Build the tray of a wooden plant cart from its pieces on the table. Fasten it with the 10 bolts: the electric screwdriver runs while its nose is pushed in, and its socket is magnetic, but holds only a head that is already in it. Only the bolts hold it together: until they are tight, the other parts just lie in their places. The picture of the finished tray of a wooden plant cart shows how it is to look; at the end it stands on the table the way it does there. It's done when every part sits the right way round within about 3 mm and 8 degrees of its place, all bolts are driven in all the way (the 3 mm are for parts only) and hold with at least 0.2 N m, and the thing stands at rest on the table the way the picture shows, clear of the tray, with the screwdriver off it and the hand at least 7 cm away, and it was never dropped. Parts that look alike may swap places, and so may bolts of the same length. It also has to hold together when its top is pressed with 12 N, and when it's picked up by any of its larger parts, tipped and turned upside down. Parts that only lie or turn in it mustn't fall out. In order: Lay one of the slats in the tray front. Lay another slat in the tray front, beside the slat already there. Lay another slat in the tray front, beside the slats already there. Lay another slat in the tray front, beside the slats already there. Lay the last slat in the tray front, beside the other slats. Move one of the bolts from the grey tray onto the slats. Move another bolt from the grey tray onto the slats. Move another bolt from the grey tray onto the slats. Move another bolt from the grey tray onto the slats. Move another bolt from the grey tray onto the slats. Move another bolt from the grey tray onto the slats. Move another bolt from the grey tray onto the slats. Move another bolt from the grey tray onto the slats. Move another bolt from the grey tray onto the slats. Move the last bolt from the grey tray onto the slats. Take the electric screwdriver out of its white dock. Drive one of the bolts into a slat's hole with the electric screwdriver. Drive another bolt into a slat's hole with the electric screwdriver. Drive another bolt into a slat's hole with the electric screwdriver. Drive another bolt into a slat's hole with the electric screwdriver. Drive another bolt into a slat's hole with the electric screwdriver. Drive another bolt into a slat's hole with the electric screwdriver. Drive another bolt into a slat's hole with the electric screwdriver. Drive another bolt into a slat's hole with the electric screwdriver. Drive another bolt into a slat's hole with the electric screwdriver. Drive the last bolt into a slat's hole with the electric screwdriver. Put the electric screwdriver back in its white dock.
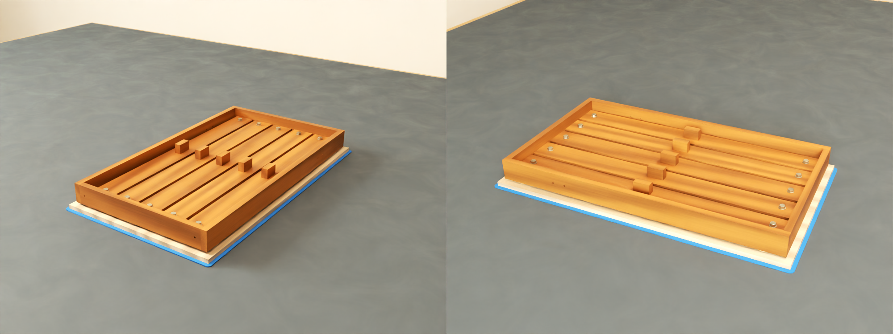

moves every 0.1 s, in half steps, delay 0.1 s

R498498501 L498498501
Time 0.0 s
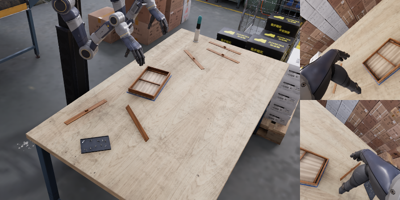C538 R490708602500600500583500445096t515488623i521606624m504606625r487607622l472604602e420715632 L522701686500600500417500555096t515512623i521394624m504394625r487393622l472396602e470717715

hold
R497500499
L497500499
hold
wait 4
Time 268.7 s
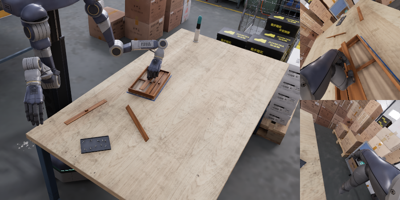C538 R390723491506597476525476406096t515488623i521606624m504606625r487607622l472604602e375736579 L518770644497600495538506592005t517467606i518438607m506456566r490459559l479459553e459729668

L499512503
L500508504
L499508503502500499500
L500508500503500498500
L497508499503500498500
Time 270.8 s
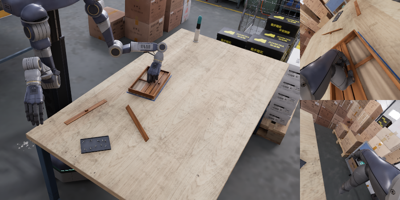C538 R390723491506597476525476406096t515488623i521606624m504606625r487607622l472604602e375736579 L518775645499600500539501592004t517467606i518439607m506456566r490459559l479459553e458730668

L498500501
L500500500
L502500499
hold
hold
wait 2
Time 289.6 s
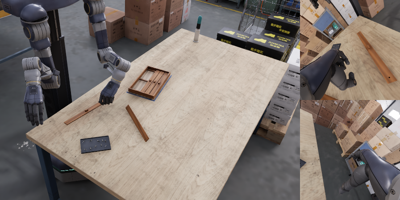C538 R390724491506597476525476406096t515488623i521606624m504606625r487607622l472604602e375736579 L452762565500600500561500580015t517474606i517432607m506456574r490460566l479461559e443733651

L405522492500506500500
L413522498497506499500
L426522502497506499500
L444516505500504500500
L463510505
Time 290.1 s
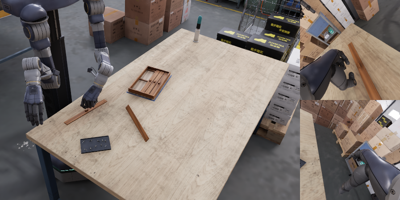C538 R390724491506597476525476406096t515488623i521606624m504606625r487607622l472604602e375736579 L429768564501600500565499576015t517474606i517432607m506456574r490460566l479461559e437735654

L481506503
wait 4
L499498503
hold
hold
hold
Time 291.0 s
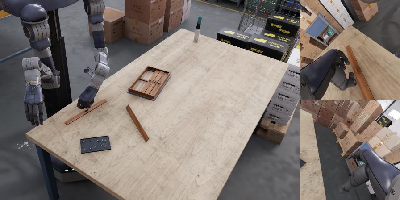C538 R390724491506597476525476406096t515488623i521606624m504606625r487607622l472604602e375736579 L426769564500600500565500576015t517474606i517432607m506456574r490460566l479461559e436735655

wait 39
L499502503
L498512504
L497524507498502501500
L497532507
L499534506
L498528504
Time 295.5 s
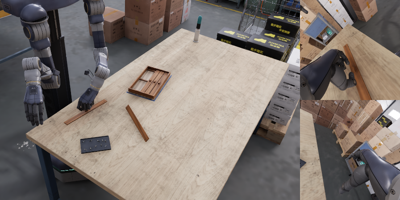C538 R390724491506597476525476406096t515488623i521606624m504606625r487607622l472604602e375736579 L425774564500600500566500575015t517474606i517432607m506456574r490460566l479461559e435735657

L499520503
L499510503
hold
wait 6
L499500503t500497499i500502499m500500498r500500499l500500499
Lm500500497r500500497l500500497
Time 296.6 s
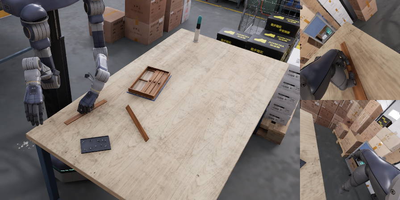C538 R390724491506597476525476406096t515488623i521606624m504606625r487607622l472604602e375736579 L425779565500600500566500575015t517474606i517432607m506456574r490460566l479461559e434735658

Lm500500497
Lt500498500i500502500m500500497r500500497
Lm500500497r500500497l500500498
Lm500500497r500500497l500499498
Lt500499500i500502500m500500497l500499498
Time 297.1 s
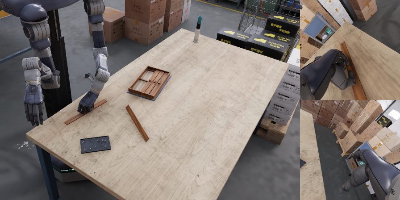C538 R390724491506597476525476406096t515488623i521606624m504606625r487607622l472604602e375736579 L425779565500600500566500575010t517470606i518435606m507456569r490460562l479461556e434736658

Lt500498500m500500497r500499498
hold
Li500502500l500500499
Lt500498499
hold
Li500502500
hold
Lt500498500
Lt501497500
hold
Li501502499
hold
Li500503499
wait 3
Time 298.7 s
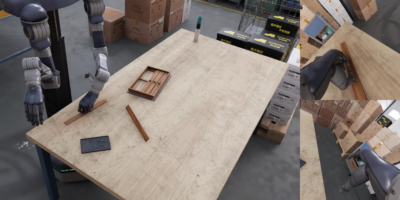C538 R390724491506597476525476406096t515488623i521606624m504606625r487607622l472604602e375736579 L425779565500600500566500575005t517467606i518438607m507456566r490459559l479460553e434735658

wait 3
Lt500498499
hold
hold
L499498503
L499484503
L501464502t500497499
L503446501499498498500
L506438501500494500500
L520448502500484500500
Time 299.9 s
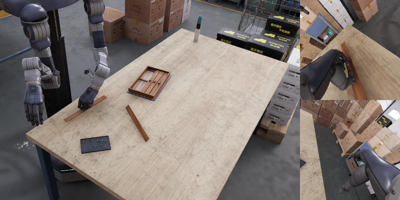C538 R390724491506597476525476406096t515488623i521606624m504606625r487607622l472604602e375736579 L425770565500600499565500576005t517467606i518438607m507456566r490459559l479460553e435735657

L536466501500474500500
L544482503500468500500
L547488503502466499500
L545490504502466499500
L545490504500466500500
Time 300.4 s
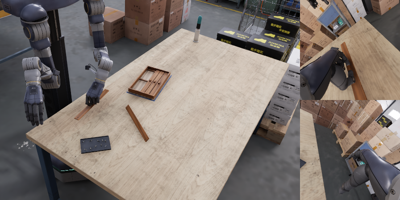C538 R390724491506597476525476406096t515488623i521606624m504606625r487607622l472604602e375736579 L436763565501600500542500591005t517467606i518438607m507456566r490459559l479460553e435736658

L546490509500466500500
L545492512502466499500
L544492510501466497500
L544492510499466498500
L544492513500466500500
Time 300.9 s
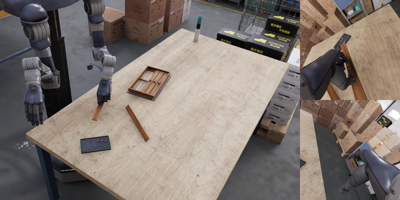C538 R390724491506597476525476406096t515488623i521606624m504606625r487607622l472604602e375736579 L449761567501600501511499599005t517467606i518438607m507456566r490459559l479460553e433736661

L541492517500466500500
L541494517502466499500
L542494518502466499500
L542494518500466500500
L542496521500466500500
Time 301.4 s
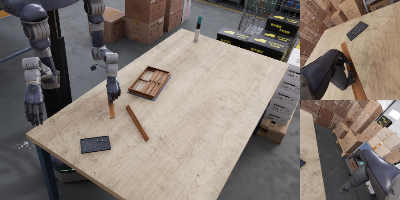C538 R390724491506597476525476406096t515488623i521606624m504606625r487607622l472604602e375736579 L461759571500600501478499598005t517467606i518438607m507456566r490459559l479460553e432736663

L539496525502466499500
L538494526502466499500
L538494523500466500500
L539496525500466500500t500498500
L539496528502466499500
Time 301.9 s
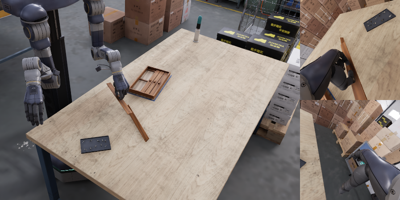C538 R390724491506597476525476406096t515488623i521606624m504606625r487607622l472604602e375736579 L472758577499600501448498585005t517467606i518438607m507456566r490459559l479460553e431736664

L537496529502466499500
L535498530500466500500
L536498531500464500500t500497499
L535498532502464499500
L532498532502466499500
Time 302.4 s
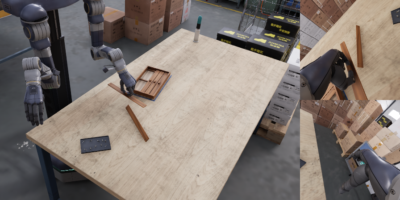C538 R390724491506597476525476406096t515488623i521606624m504606625r487607622l472604602e375736579 L482758585499600502423498563005t517467607i518438607m507456566r490459559l479460553e430736665

L530498533500466500500
L531498535500466500500
L530500536500466500500
L528500537500466500500
L528500537502466499500
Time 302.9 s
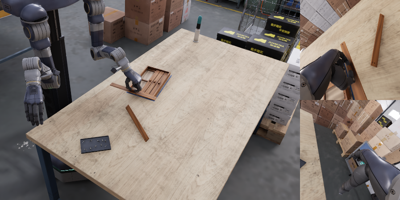C538 R390724491506597476525476406096t515488623i521606624m504606625r487607622l472604602e375736579 L491758594498600501406498535005t517467606i518438607m507456566r490459559l479460553e430736664

L526502538502466499500
L526502541500466500500
L526502541501466502500
L523502540501466502500
L523502540500466500500
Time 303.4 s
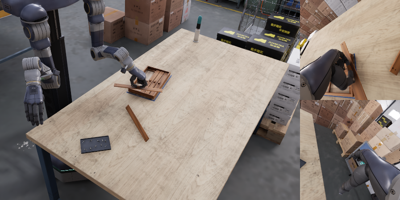C538 R390723491506597476525476406096t515488623i521606624m504606625r487607622l472604602e375736579 L498758604497600501400497503005t517467606i518438607m507456566r490459559l479460553e431736664

L522502543500466500500
L521504544500466500500
L518504543500466500500
L515504543501466502500
L513504544501466502500
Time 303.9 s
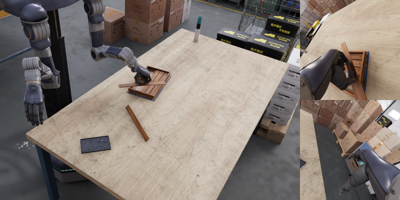C538 R390723491506597476525476406096t515488623i521606624m504606625r487607622l472604602e375736579 L504760615496600500404496471005t517467606i518438607m507456566r490459559l479460553e432736663

L514504545500466500500
L513504546500466500500
L512506545500466500500
L510506546500466500500
L508506547500466500500
